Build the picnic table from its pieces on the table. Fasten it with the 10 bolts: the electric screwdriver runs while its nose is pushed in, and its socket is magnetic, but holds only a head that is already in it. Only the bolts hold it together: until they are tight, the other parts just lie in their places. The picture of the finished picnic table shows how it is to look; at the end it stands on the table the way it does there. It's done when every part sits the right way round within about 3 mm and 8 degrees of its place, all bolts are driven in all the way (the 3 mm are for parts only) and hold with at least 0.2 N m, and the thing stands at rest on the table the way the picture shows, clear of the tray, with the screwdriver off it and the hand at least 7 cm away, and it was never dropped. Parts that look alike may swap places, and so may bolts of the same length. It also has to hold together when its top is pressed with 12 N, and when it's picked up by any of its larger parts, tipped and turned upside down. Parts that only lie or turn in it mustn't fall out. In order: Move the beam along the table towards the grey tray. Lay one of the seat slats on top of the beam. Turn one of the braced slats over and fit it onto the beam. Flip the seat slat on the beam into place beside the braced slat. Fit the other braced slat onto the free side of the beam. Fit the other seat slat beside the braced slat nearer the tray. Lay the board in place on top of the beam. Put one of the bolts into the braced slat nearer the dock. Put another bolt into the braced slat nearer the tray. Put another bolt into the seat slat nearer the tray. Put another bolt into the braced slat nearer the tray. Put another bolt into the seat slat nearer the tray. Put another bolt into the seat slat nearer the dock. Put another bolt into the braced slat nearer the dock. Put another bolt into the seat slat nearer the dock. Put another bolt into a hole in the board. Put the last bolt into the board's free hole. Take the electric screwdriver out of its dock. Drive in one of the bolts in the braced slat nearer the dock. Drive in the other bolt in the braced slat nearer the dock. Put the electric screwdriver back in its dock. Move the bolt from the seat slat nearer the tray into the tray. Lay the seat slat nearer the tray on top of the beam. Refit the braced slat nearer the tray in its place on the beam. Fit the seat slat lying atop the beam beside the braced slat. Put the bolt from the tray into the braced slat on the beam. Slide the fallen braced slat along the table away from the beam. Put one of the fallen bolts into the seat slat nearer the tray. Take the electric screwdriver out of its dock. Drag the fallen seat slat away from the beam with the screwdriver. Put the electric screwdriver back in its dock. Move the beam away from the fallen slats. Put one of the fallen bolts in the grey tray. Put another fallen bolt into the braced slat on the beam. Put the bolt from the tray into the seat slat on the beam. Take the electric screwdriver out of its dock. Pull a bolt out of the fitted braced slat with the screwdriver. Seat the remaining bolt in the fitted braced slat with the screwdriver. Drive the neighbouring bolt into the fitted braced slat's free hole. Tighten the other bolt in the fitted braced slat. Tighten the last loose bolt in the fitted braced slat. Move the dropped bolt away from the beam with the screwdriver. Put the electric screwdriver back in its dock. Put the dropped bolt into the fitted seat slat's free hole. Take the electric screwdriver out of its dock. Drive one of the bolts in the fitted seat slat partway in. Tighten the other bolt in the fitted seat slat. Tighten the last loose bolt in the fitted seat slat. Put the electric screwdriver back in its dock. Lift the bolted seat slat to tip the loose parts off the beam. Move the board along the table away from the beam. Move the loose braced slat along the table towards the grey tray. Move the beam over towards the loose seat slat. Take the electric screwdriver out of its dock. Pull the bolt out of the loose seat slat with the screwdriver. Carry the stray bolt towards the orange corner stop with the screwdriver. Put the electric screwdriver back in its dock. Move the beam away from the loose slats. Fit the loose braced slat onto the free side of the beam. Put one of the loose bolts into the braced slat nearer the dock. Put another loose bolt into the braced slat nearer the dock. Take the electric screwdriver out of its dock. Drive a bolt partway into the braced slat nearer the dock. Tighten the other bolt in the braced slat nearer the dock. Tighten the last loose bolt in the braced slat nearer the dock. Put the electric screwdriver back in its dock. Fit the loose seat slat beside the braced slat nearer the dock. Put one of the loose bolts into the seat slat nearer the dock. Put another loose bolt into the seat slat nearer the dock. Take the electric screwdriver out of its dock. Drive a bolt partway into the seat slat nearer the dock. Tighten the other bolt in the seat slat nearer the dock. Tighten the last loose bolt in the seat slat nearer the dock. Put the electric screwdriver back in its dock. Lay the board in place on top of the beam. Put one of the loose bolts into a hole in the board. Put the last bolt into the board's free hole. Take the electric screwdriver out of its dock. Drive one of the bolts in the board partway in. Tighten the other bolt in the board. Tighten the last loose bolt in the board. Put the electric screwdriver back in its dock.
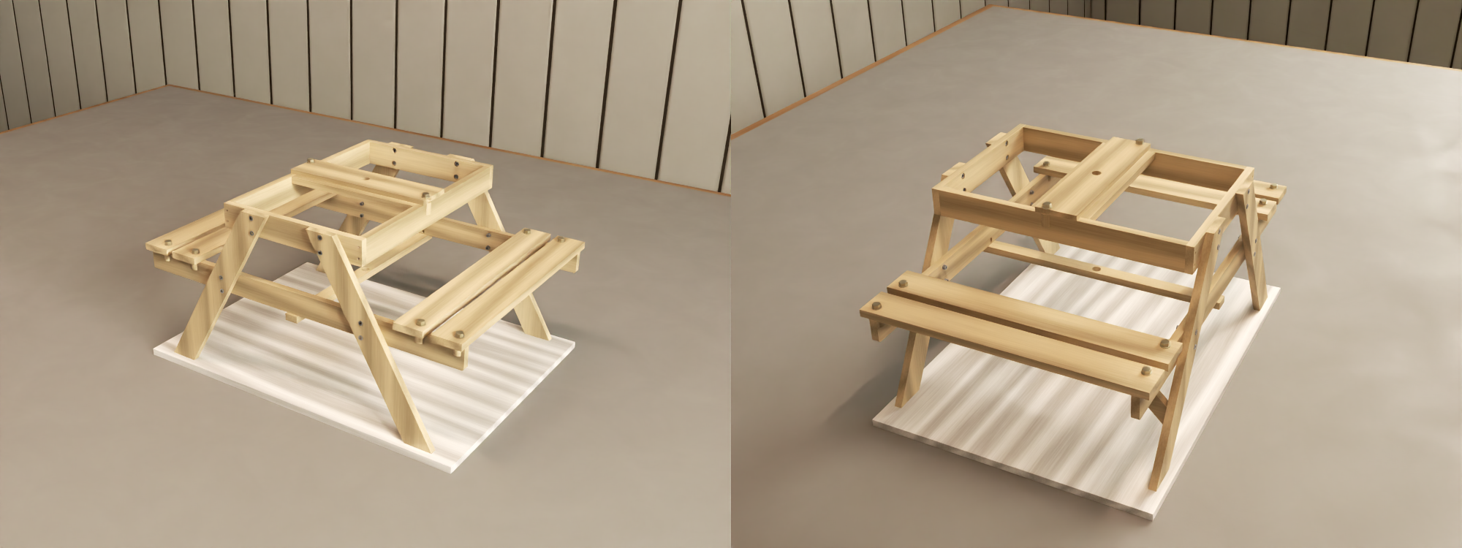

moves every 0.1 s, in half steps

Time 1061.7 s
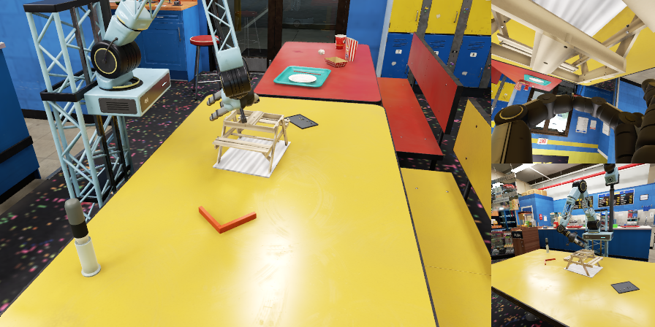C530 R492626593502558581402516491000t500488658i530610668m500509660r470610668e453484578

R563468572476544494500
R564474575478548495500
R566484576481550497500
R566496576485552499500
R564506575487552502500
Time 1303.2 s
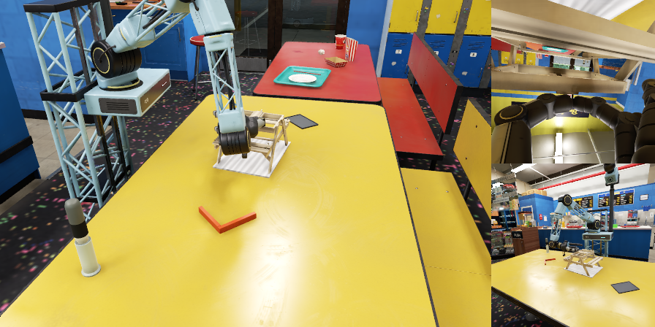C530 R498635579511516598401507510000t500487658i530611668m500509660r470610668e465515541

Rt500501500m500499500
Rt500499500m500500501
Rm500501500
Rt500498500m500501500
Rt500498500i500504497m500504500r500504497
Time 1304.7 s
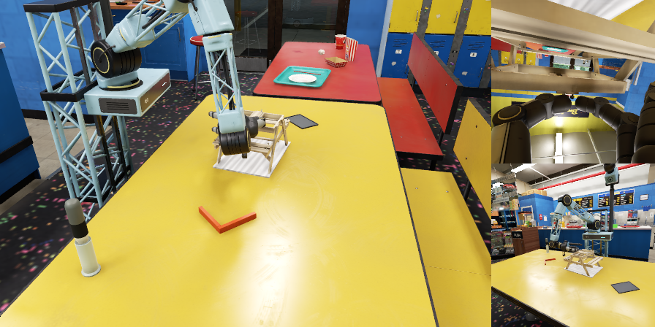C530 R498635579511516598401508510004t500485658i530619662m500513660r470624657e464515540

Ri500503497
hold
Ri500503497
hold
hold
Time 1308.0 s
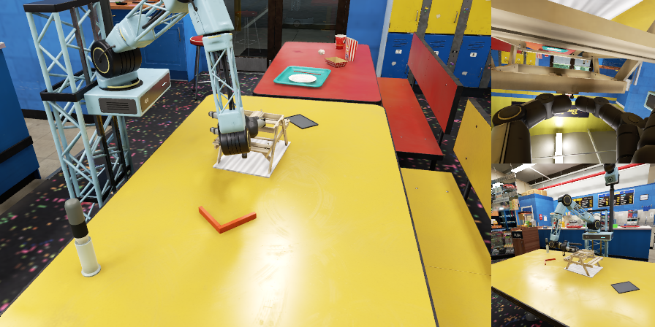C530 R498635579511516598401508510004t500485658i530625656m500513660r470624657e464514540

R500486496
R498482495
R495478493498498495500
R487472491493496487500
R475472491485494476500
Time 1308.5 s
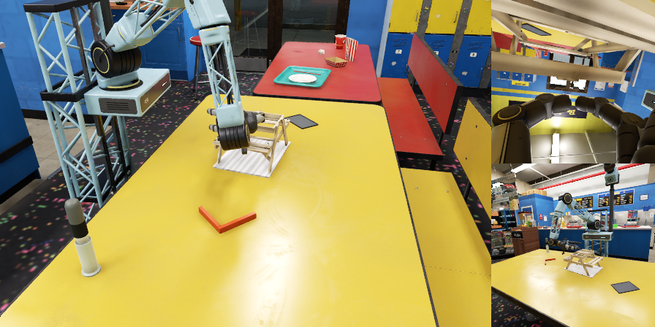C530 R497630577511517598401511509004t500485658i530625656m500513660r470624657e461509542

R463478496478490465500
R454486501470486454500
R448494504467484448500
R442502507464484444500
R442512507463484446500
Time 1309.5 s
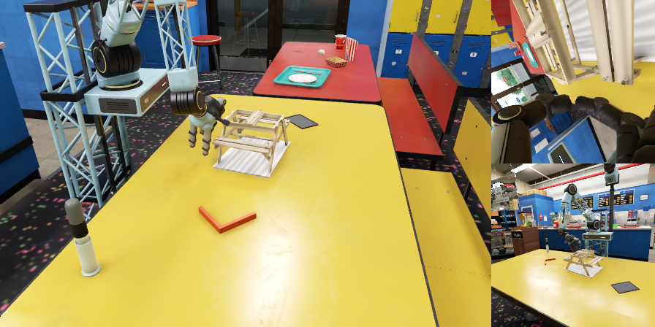C530 R471634579524556579449577461005t500485658i530625656m500513660r470624657e434484547

R468542510475490466500
R478544511480492474500
R493542512488494484500
R505538512494498494500
R509528509
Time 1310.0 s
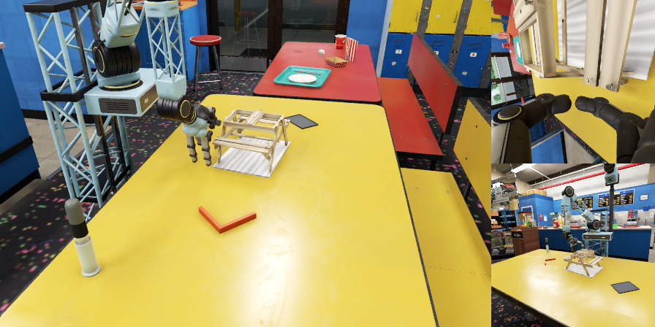C530 R466647582534562571473579444005t500485658i530625656m500513660r470624657e434489539

R506518506
hold
R500502500
R500500500
hold
hold
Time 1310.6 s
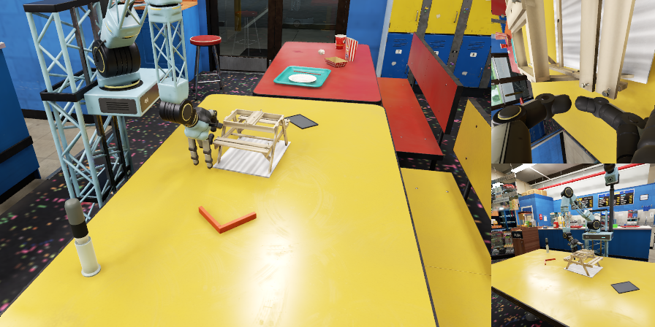C530 R467650582534562571473578444005t500485658i530625656m500513660r470624657e436491538

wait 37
R502502501
R505506498
R508508498
R508508498
R508508498499502497500
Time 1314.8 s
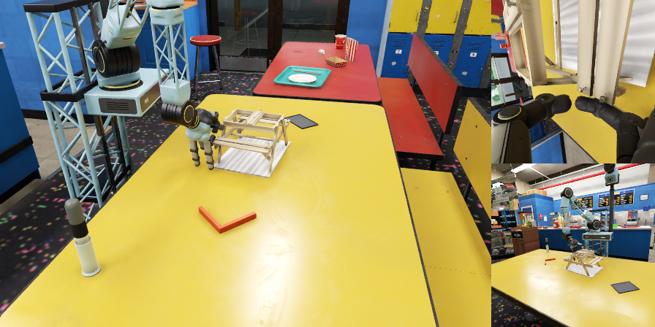C530 R468651582534562571473578444005t500485658i530625656m500513660r470624657e437493537

R506504497
R504502497500500500500
R503500499
R503500499
R504500497
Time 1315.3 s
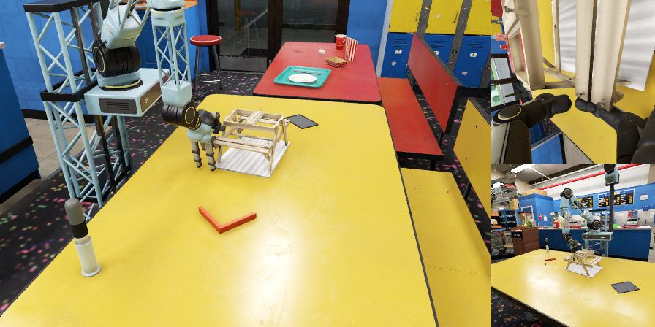C530 R469652581534562570473578444005t500485658i530625656m500513660r470624657e437493536

R504500497
R504500497
R503500499
hold
hold
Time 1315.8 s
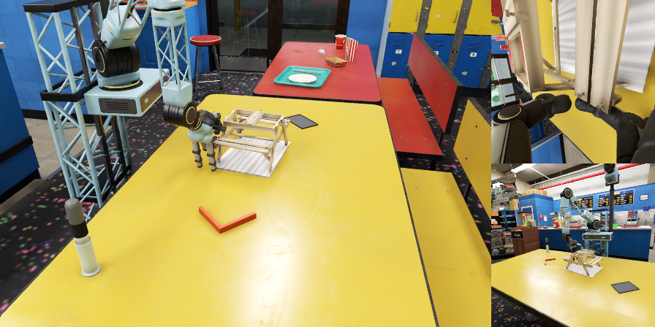C530 R470652581534562570473578444004t500485658i530625656m500513660r470624657e438494536

R495500502
R488500501
R484498496
R482496486
R483496477
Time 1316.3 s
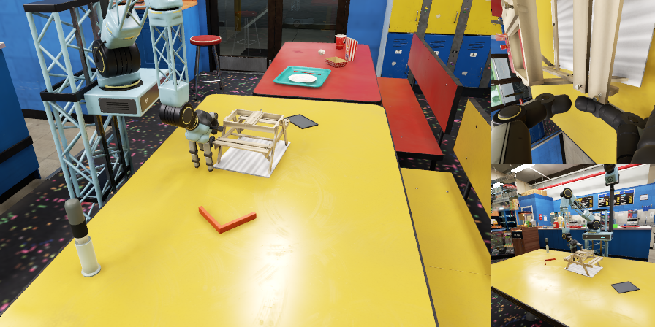C530 R467651580534562570473578444004t500485658i530625656m500513660r470624657e436493536

R485496474
R489496478
R493498487
hold
R499500497
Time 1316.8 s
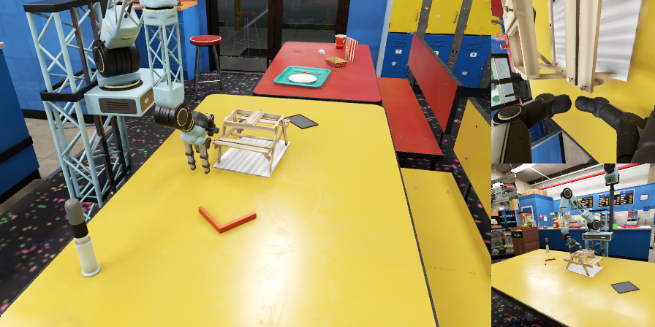C530 R464651575534562570473578444004t500485658i530625656m500513660r470624657e434493535

hold
R500500500
hold
hold
hold
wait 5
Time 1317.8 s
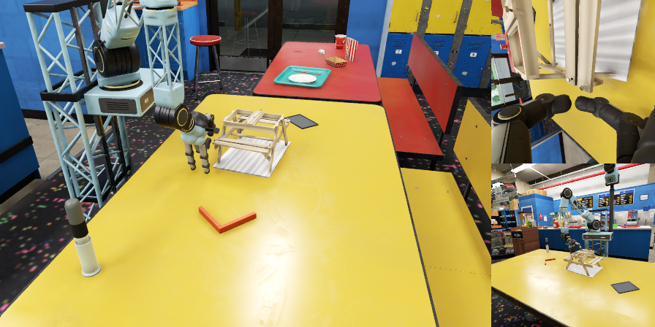C530 R464651575534562570473578444004t500485658i530625656m500513660r470624657e434493535

R504502500
R508504498
R509504496
R508504498
R507502499
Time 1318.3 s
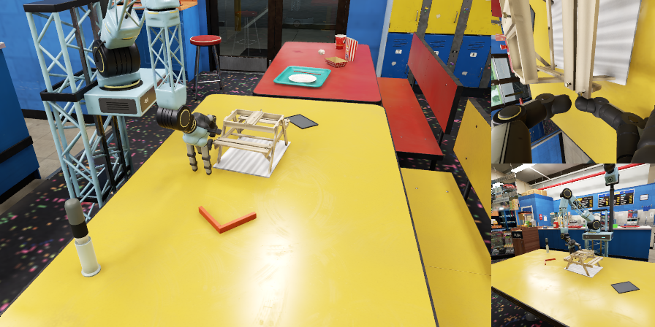C530 R466652574534562570473578444004t500485658i530625656m500513660r470624657e435494534

R505500498
hold
R503500499
R505500498
hold
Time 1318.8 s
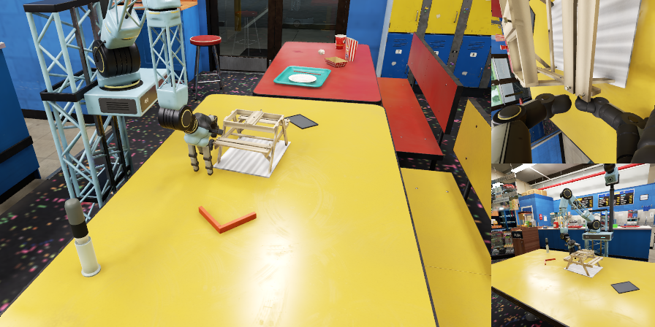C530 R468652574534562570473578444004t500485658i530625656m500513660r470624657e436494534

hold
hold
R497500501
R493498501
R487492500
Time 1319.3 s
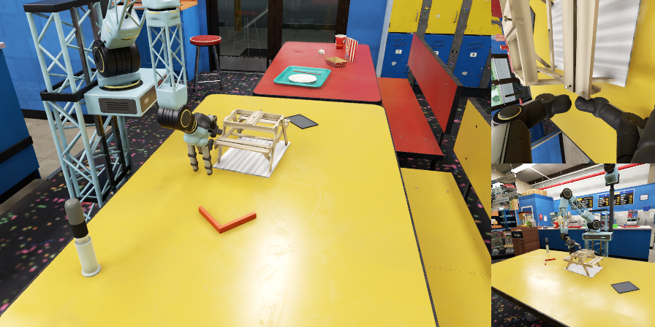C530 R467651574534562570473578444004t500485658i530625656m500513660r470624657e435494534

R483484498
R483474493
R486470488
R490476490
R495484493
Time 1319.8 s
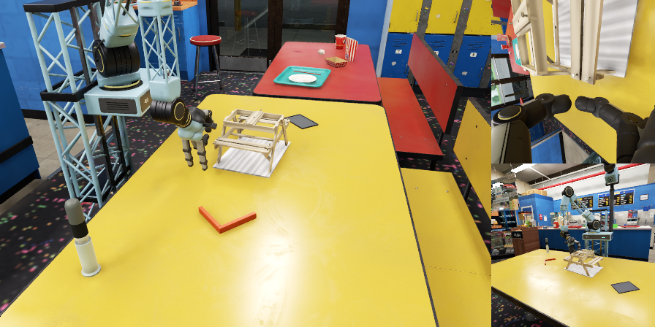C530 R463645572534562570473578444004t500485658i530625656m500513660r470624657e430488538

R497492496
hold
hold
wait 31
Rt500499501i500499501m500501501
Rt500488511i500493506m500512510
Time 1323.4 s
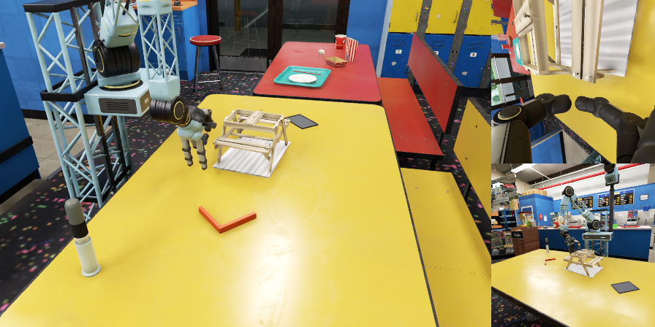C530 R463644572534562570473578444005t500485658i530625657m500513660r470624657e430487538

Rt500464521i500482513m500539520
Rt500439519i500472518m500562518
Rt500434508i500473516m500558508
Rt500455500i500482510m500537499
Rt500477496m500521496
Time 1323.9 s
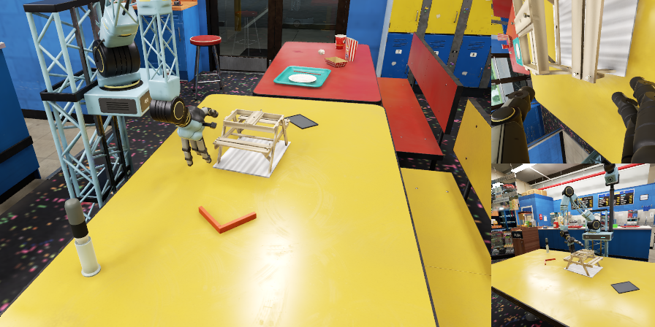C530 R463644572534562570473578444129t500424680i530597676m500576681r470624657e430487538

Rt500490496
hold
Ri500499500
hold
hold
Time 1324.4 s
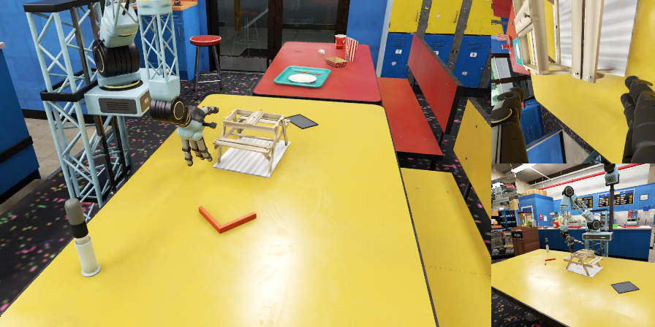C530 R463644572534562570473578444152t500408676i530590678m500591678r470624657e430487538

Rt500499500
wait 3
R498498495499500502500t500504500i500497500m500497500
R492496485497498501500t500508500i500493500m500493500
R485490469494492499500t500510500i500491500m500490500
R477484449489488499500t500511500i500490500m500490500
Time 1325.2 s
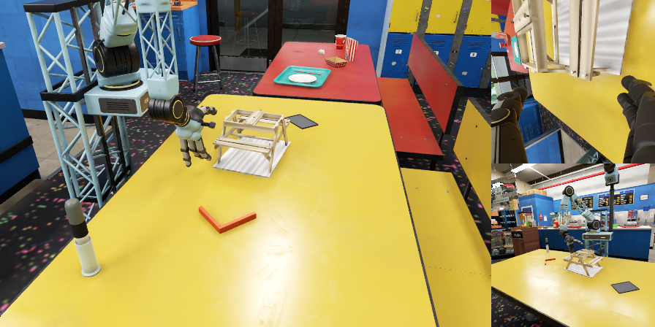C530 R461643568532564570474577442145t500415676i530583679m500583679r470624657e428486539

R470480434488484498500t500510499i500490499m500490499
R460480422485482499500t500508499i500490499m500490499
R458480414483480498500t500506500i500490500m500490500
R458480414483478498500t500506500i500490500m500490500
R459478415483478498500t500507500i500489500m500489500
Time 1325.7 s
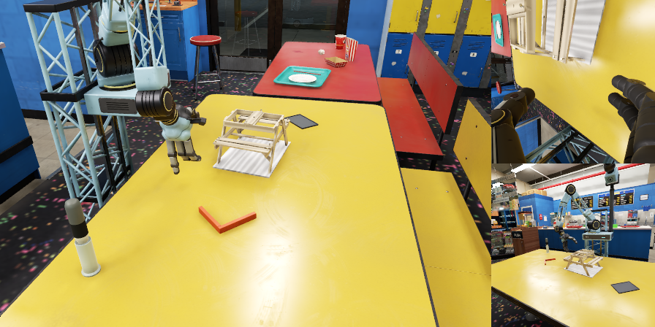C530 R452639549524572565485569429120t500425676i530569678m500569678r470624657e422480543

R458478414482480500500t500508500i500489500m500488500
R458478414482480500500t500508500i500489500m500488500
R459478415483478498500t500508500i500489500m500488500
R459478415482478500500t500509500i500488500m500489500
R458480414482478500500t500509500i500488500m500489500
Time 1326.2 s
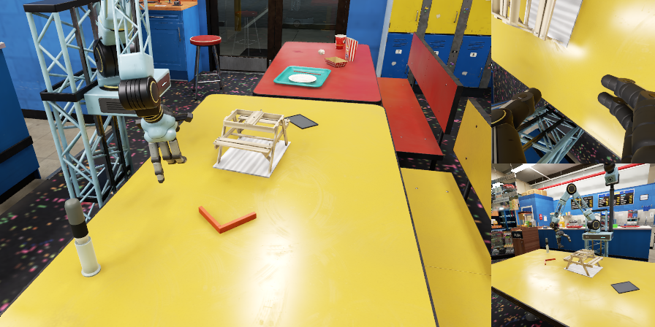C530 R439632523514582555503555417089t500437676i530550678m500550678r470624657e416477545

R458480414482480500500t500510500i500495500m500495500
R459478412483480498500t500510500i500495500m500495500
R459476415483480498500t500510500
R458478414482480500500t500510500
R458478414482480500500t500502500i500497500m500497500r500500501
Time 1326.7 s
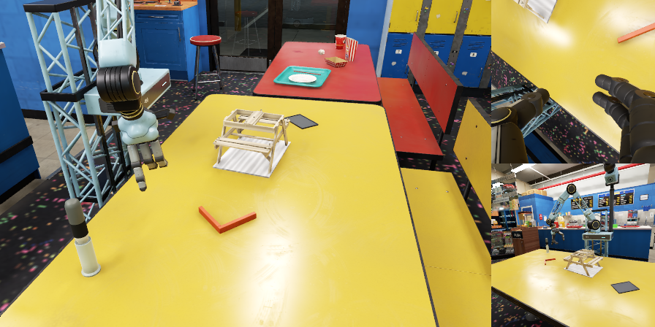C530 R427626500506590543520541411069t500450676i530542678m500542678r470624657e412477544

R457478416482478500500t500510499i500490499m500490499r500496503
R456478417482478500500t500518497i500484497m500484497r500493506
R456480417483480498500t500520496i500486497m500486497r500493506
R457480416481480497500t500498501i500508501m500508501r500504497
R456480417480480499500t500491502i500513502
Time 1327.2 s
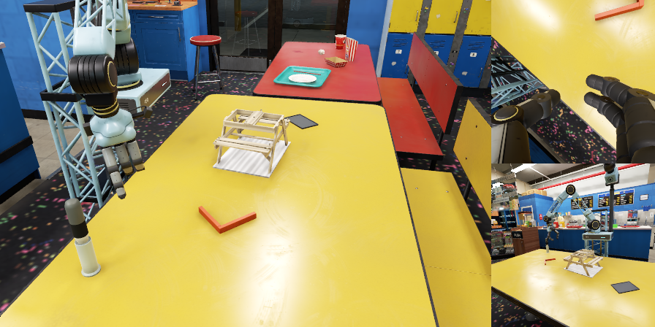C530 R415621476502596529539527412039t500467674i530530676m500529676r470619661e408477541

R458480418480480499500
R458480417483480498500
R458480414483480498500
R457482416480480499500
R455484419480482499500
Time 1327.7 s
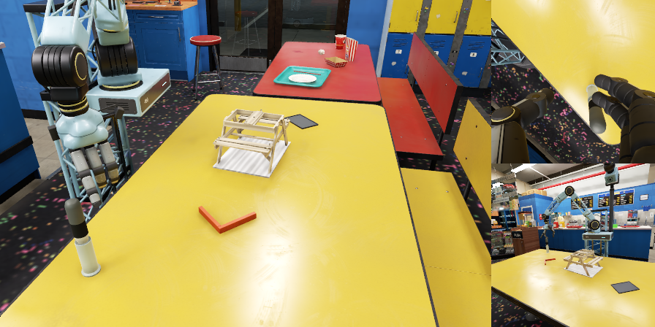C530 R403616453500599514555512418061t500457676i530541678m500541678r470625657e403479537

R456482417481482497500
R462486423485482499500
R470494437487486500500
R481504458489490499500
R491508479
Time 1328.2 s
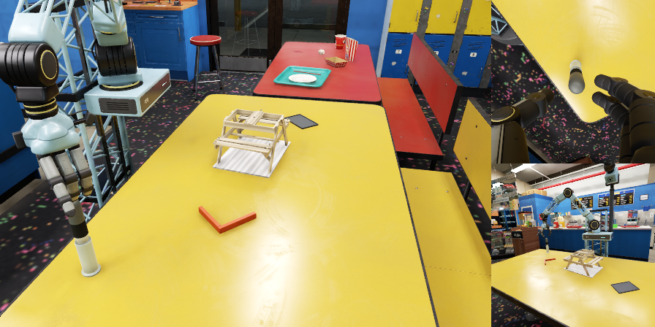C530 R394613434500600501567501426062t500457676i530542678m500542678r470625657e398482531

R498506492496498500500
hold
hold
hold
R500500500
hold
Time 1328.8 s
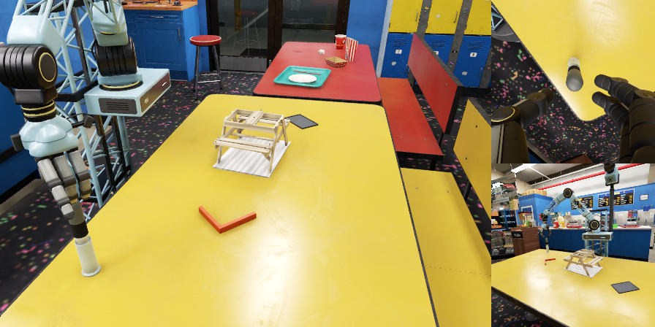C530 R394614433501600500567499426062t500457676i530542678m500542678r470625657e397482530

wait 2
R500506500
R499518502
R497536501
R497558501
R497572501
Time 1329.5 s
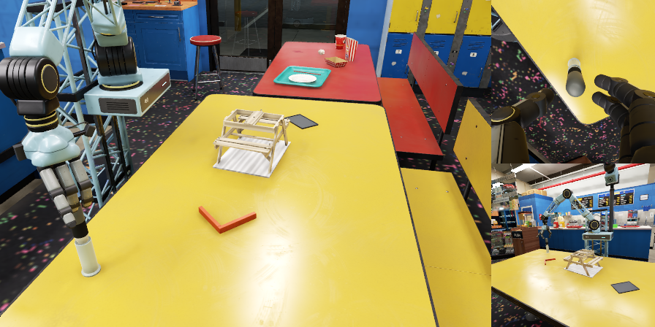C530 R393620433501600500567499426062t500457676i530542678m500542678r470625657e398485527

R498574499
R500568500500500500500
R502558501
R502548501
R500540500
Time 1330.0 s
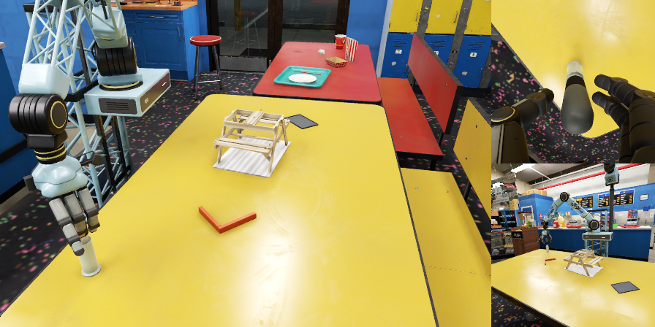C530 R393639433500600500567500426062t500457676i530542678m500542678r470625657e399492518

R499530502
R499520502
R499510502
R500504500
hold
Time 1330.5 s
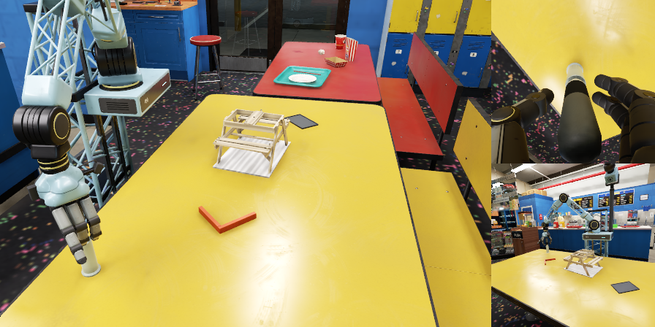C530 R393644433501600500567500426062t500457676i530542678m500542678r470625657e399495516

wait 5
Rt500502500i500499500m500499500
R500498500499500502500t500505500i500495500m500495500
hold
Rt500505500i500495500m500495500
Rt500505500i500495500m500495500
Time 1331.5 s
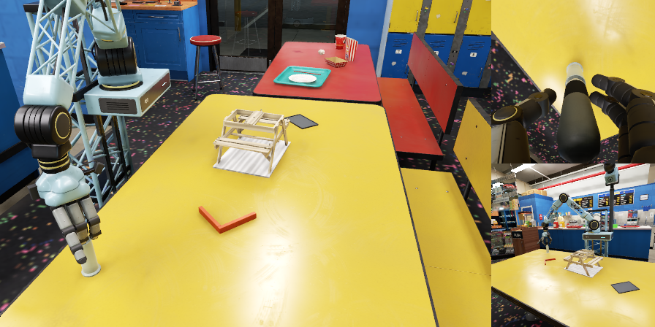C530 R393644433500600500567500426052t500461676i530537678m500537678r470625657e399494516

Rt500505500i500495500m500495500
Rt500506500i500495500m500495500
Rt500506500i500495500m500495500
Rt500506500i500495500m500495500
Rt500506500i500495500m500495500
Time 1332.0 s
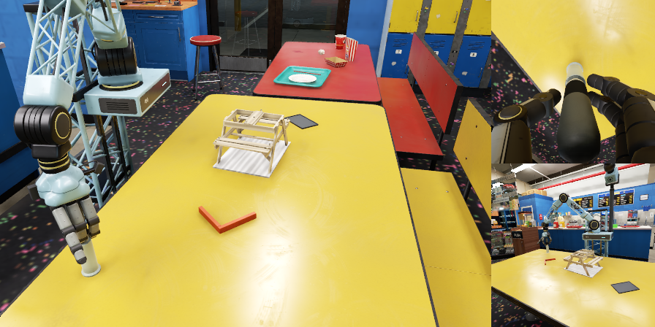C530 R393644433500600500567500426038t500468676i530530678m500530678r470625657e399494516

Rt500506500i500495500m500495500
Rt500506500i500495500m500499500
Rt500506500i500495500
Rt500506500i500495500m500501500
Rt500506500i500495500
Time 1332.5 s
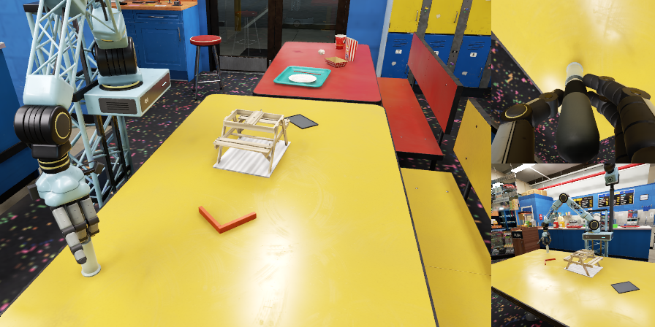C530 R393644433500600500567500426029t500477676i530523678m500529678r470625657e399494516

Rt500501500i500500501m500499500
Rt500508497i500494498m500492498r500498502
Rt500517492i500486494m500484495r500495505
Rt500526487i500479491m500477492r500493506
Rt500525488r500492507
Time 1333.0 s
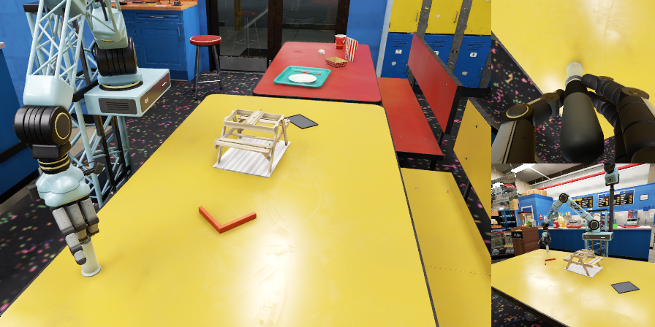C530 R393644433500600500567500426024t500480675i530521677m500527678r470619662e399495516

Rr500492506
Rm500477492r500492506
Rr500492506
Rr500492505
Rr500495503
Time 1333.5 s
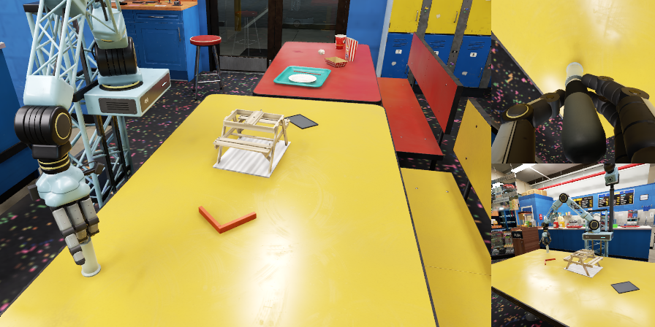C530 R393644433500600500567500426024t500480675i530521677m500527678r470609670e399495516

hold
Ri500480492r500496502
Rr500495503
Rr500495503
Rr500496502
Rr500498501
hold
Rr500498500
Rt500523490
Rr500498501
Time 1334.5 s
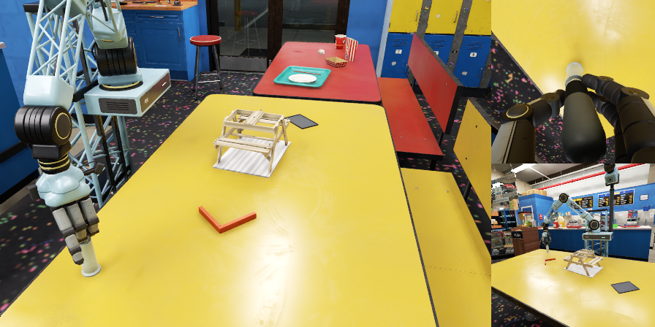C530 R393644433500600500567500426024t500480675i530521677m500527678r470596676e399495516

Rr500497501
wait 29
Rt500522490
hold
R500496500
R499492502
R499480502
R502468501
R502450501
